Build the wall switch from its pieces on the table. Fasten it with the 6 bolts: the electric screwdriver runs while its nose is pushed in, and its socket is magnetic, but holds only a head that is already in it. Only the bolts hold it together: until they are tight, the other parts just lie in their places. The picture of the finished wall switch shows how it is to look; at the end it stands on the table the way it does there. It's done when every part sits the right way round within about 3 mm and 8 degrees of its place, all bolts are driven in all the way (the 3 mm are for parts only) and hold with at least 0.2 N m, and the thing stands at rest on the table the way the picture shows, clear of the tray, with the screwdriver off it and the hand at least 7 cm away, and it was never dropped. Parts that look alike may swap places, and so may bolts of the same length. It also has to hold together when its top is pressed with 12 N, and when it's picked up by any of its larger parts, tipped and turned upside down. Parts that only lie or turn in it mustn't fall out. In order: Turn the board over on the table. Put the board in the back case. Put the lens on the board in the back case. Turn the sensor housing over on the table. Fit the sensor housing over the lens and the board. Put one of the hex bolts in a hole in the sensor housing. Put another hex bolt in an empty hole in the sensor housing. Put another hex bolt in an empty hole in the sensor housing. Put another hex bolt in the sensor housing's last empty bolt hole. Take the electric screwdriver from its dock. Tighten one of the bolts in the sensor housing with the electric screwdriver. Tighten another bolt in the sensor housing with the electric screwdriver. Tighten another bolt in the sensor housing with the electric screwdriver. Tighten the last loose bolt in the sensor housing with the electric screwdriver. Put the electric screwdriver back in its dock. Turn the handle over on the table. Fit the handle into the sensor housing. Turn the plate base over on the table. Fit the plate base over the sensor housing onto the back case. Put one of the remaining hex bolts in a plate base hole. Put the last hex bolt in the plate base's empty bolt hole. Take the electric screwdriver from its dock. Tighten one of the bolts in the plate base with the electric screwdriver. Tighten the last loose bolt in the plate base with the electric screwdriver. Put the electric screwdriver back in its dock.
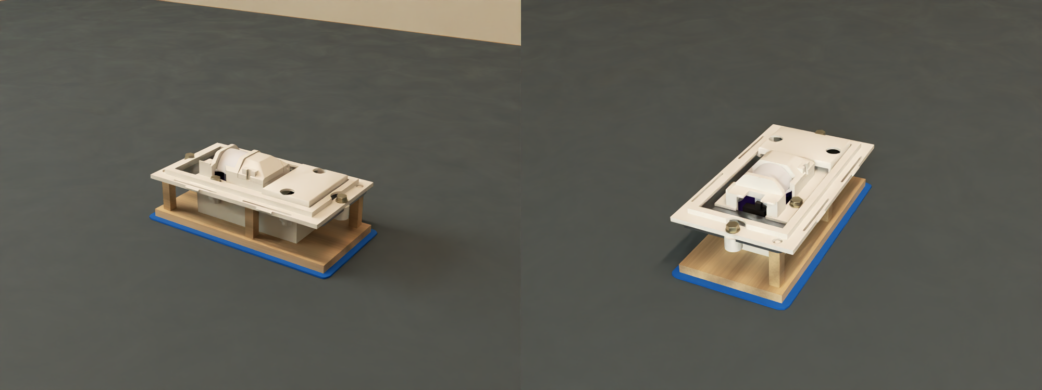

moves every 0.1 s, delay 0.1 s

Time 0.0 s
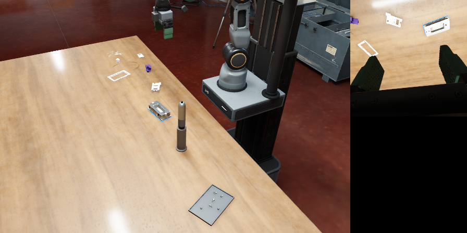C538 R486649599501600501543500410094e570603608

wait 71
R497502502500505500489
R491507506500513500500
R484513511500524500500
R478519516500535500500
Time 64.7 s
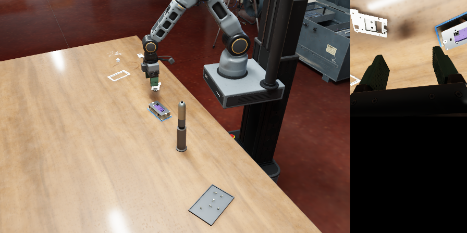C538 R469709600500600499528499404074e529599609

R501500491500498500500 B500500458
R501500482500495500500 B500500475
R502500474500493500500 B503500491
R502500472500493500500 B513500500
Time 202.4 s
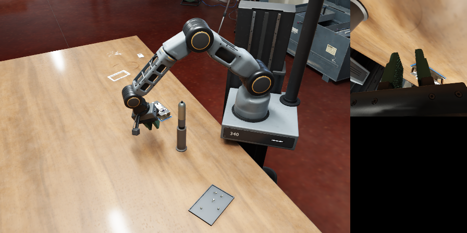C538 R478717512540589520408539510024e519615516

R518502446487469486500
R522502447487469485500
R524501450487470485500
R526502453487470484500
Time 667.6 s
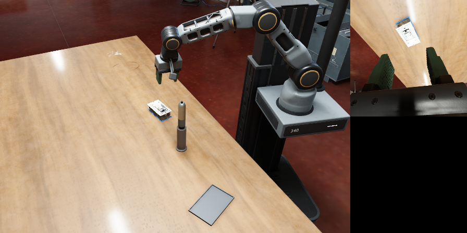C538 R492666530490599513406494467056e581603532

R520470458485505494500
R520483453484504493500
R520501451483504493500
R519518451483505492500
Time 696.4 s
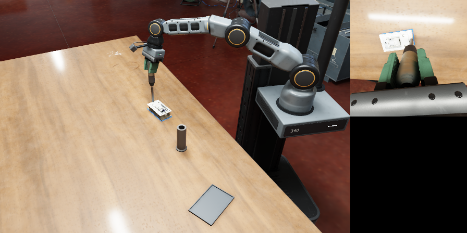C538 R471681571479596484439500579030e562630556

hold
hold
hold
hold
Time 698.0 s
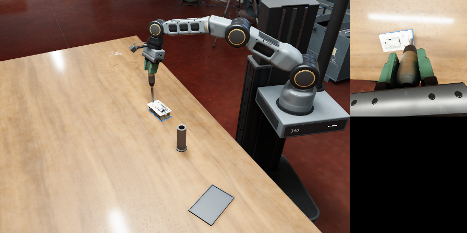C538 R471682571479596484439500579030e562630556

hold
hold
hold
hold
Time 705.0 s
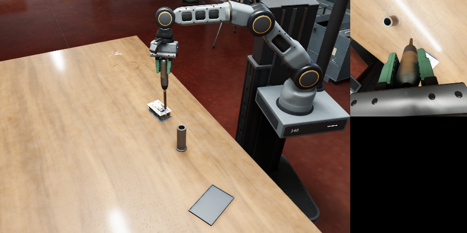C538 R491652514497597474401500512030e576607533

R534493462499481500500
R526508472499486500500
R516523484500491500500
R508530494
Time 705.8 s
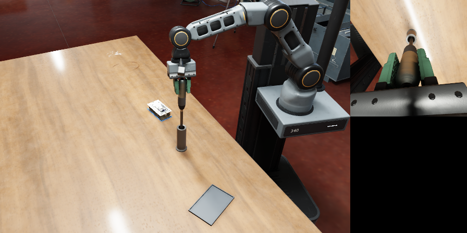C538 R506663497505596474402500481030e585601527

R500528499
R499528500
R500527500
R501523500
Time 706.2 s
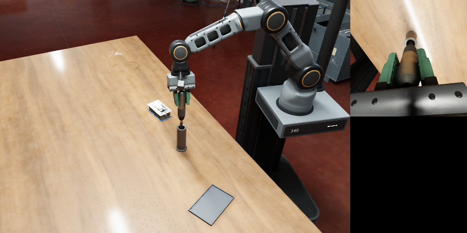C538 R506678496505596474402500481030e581603527

R501516500
R500507501
hold
hold
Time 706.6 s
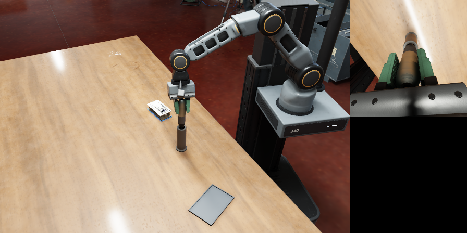C538 R506684496505596474402500481030e580604526

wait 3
R501500500
R501502500499499499500
R500503500
R500504500
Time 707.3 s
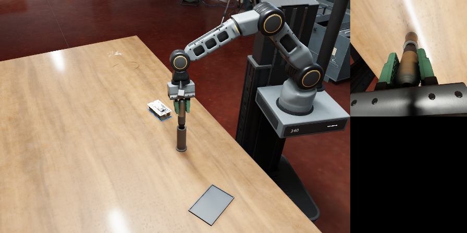C538 R506684496505596473402500481030e580605526

R500505500
R501506500
R500505500
R500504500
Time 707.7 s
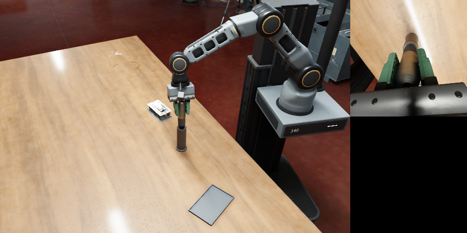C538 R506686496506596473402501480030e579605526

R500503500
R500498500500500500500
hold
hold
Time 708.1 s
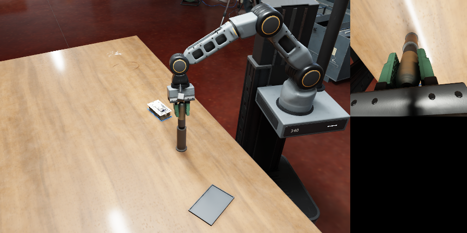C538 R506687497506596473402501480030e579606526

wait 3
R500499500500500500526
R500500500
hold
hold
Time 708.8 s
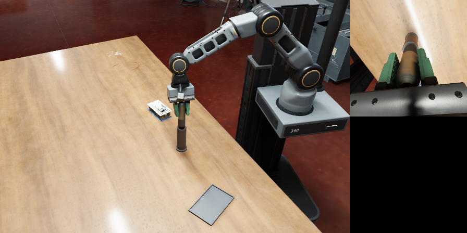C538 R506687497506596473402501480034e579606526

hold
hold
hold
hold
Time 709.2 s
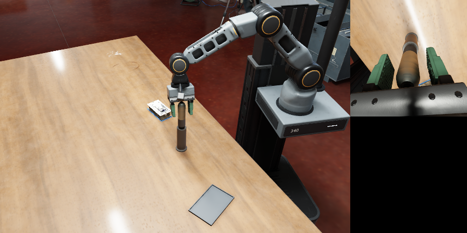C538 R506687497506596473402501480056e579606526

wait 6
R500493500
R500484500
R500474500
R500468500
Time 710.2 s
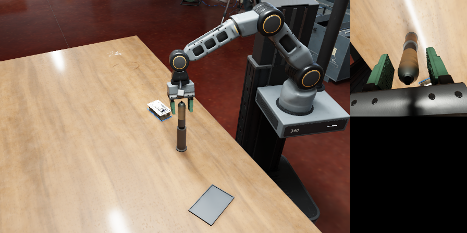C538 R506681497506596473402501481056e580604527

R499464500
R500466501
R500473500
R500481500
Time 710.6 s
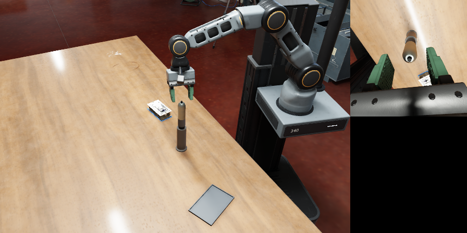C538 R506668497506596473402500481056e583602527

R500490499
R500496500
hold
hold
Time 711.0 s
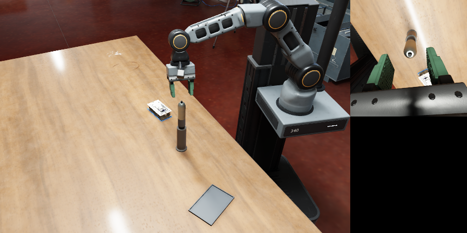C538 R506665497506596473402501481056e584601527

hold
hold
hold
hold
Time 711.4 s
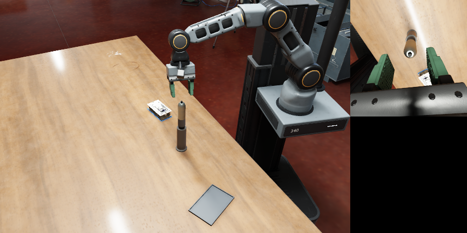C538 R506665497506596473402501481056e584601527

hold
hold
hold
hold
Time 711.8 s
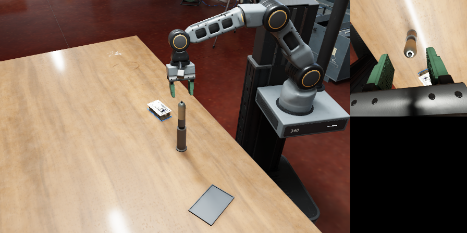C538 R506665497506596473402501481056e584601527

done
